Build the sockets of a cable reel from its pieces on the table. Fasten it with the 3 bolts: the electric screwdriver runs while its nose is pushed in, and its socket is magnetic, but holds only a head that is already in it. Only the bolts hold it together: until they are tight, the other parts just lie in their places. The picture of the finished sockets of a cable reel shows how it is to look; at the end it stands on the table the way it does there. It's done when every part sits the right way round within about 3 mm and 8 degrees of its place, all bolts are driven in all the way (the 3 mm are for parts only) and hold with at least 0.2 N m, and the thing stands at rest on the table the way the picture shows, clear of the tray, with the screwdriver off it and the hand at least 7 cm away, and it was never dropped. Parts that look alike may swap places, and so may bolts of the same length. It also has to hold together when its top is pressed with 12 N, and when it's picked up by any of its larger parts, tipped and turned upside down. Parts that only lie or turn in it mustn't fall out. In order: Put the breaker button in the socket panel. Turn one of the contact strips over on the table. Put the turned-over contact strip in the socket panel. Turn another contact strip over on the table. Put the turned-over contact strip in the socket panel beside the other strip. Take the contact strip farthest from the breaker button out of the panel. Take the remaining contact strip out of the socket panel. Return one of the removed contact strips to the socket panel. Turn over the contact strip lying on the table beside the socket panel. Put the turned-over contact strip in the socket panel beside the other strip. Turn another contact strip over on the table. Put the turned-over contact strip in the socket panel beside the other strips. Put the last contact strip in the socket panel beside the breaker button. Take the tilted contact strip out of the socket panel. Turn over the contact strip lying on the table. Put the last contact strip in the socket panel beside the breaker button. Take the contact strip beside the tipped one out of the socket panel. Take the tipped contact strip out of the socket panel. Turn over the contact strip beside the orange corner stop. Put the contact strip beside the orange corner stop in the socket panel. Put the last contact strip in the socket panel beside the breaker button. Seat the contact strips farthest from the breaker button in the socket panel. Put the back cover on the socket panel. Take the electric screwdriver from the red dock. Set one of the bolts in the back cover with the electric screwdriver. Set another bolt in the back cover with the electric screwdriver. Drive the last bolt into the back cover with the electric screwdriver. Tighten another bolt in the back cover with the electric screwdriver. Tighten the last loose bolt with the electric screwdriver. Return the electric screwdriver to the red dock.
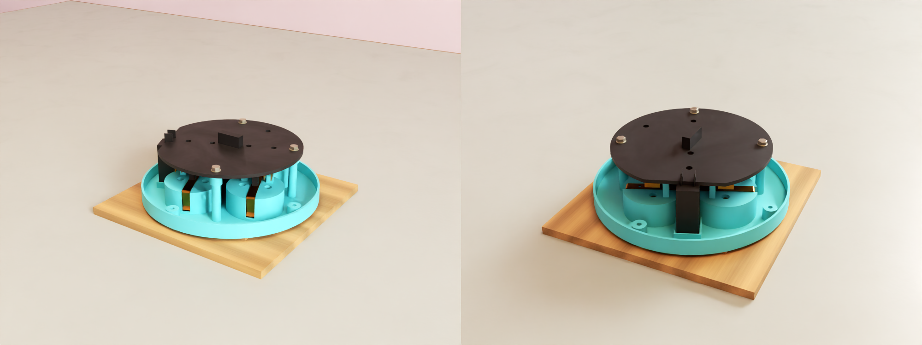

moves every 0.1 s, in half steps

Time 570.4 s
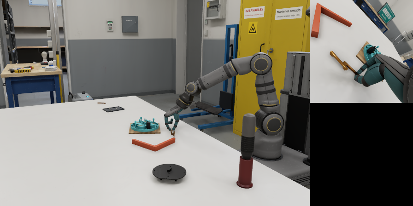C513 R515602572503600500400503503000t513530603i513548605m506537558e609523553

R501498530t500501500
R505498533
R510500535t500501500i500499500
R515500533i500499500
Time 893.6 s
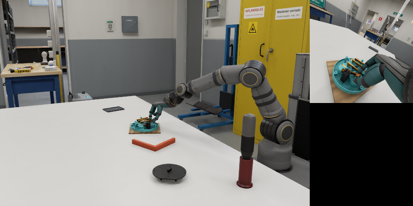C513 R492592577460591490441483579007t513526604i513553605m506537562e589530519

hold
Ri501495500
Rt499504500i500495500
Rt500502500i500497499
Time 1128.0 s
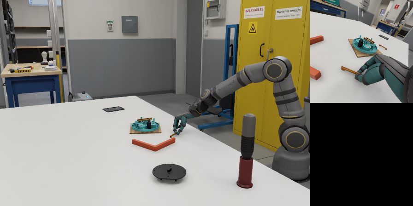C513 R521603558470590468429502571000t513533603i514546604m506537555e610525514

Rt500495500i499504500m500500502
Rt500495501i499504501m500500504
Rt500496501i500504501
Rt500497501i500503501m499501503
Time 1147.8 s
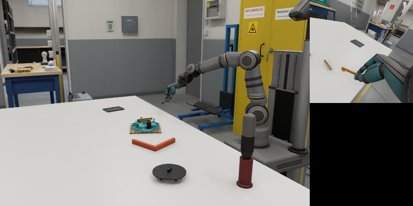C513 R514582639469590469430501571000t513532605i514546606m505537555e610523590

hold
hold
hold
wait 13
R498500496
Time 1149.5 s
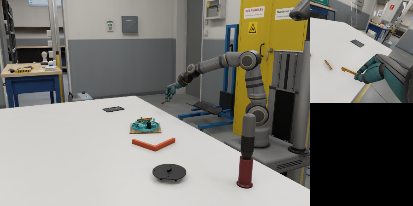C513 R514582638469590469430501571000t513532605i514546606m505537555e610523590

R492500481500502500500
R487500462502506499500
R478502440504512498500
R471502419506516498500
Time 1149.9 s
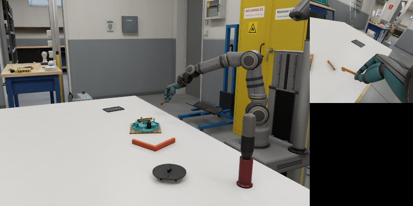C513 R512582633469590470432501573000t513532605i514546606m505537555e611523589

R462502401506518498500
R456500386506518498500
R451500380506520498500
R448500377506522498500
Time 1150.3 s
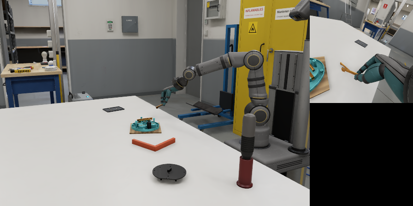C513 R506583616468592477440499580000t513532605i514546606m505537555e612522586

R447500379506522498500
R448502383506522500500t500508498
R446500384506522500500
R445502386506520500500
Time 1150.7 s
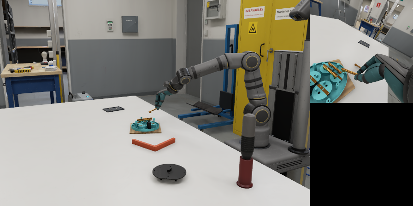C513 R498583596467593484450497587000t513532605i514546606m505537555e605524583

R450508397506518498500
R461516419504516498500
R475522450t501508497
R488524477
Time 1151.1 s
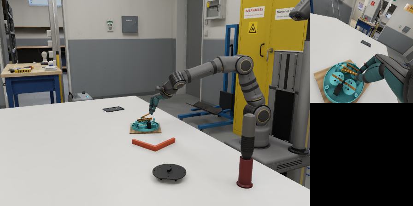C513 R491585582466594490459495591000t513532605i514546606m505537555e595527577

R495518493500502500500
hold
hold
hold
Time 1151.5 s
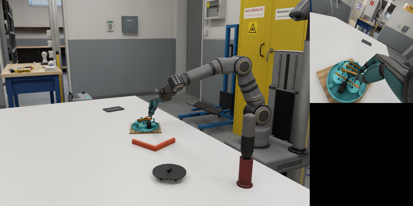C513 R490587581466594490459495591000t513532605i514546606m505537555e594528577

hold
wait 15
Rt502508498
hold
hold
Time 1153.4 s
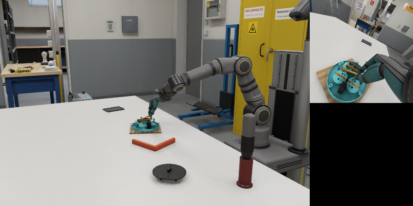C513 R490587581466594490459495591000t514532605i514546606m505537555e594528577

hold
hold
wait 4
Rt500508498
hold
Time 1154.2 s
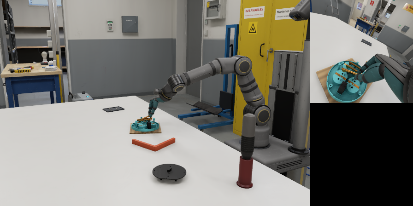C513 R490587581466594490459495591000t513532605i514546606m505537555e594528577

Rt500509497
Rt501509497
hold
hold
hold
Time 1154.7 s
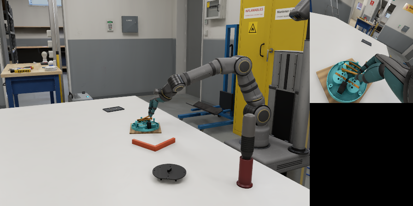C513 R490587581466594490459495591000t513532605i514546606m505537555e594528577

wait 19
R501506502500500504500
R502514504496502512500
R502522504493502516500
R502524504493502514500
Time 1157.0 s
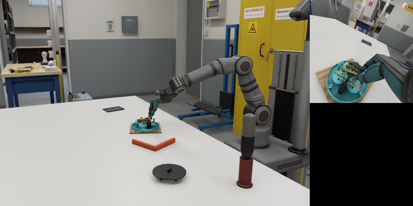C513 R490589581461592489460494592000t513532605i514546606m505537555e595527577

R501520502496500506500
R501516502501500497500
R499510503504500494500
hold
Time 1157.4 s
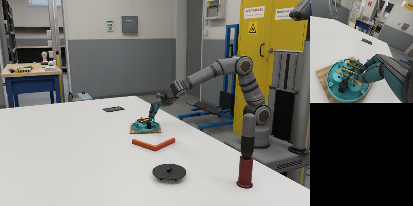C513 R490592581460591488461495592000t513532605i514546606m505537555e595527577

hold
R500500500
hold
hold
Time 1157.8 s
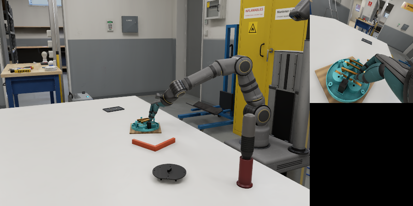C513 R490592581461591489461494592000t513532605i514546606m505537555e595528577

hold
hold
hold
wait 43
R498498501506496504500
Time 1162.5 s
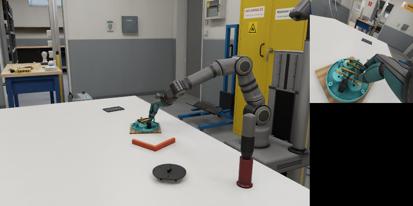C513 R490592581461591489461494592000t513532605i514546606m505537555e595528577

R497498499513490512500
R499498498524486516500
R498498496530482516500
R498500494536482514500
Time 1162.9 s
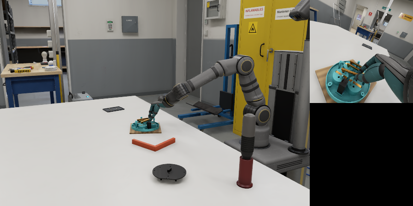C513 R490592581455589496455481588000t513532605i514546606m505537555e596527576

R498502494536484509500
R498502494529490503500
R499500498520496496500
R497498499510502494500
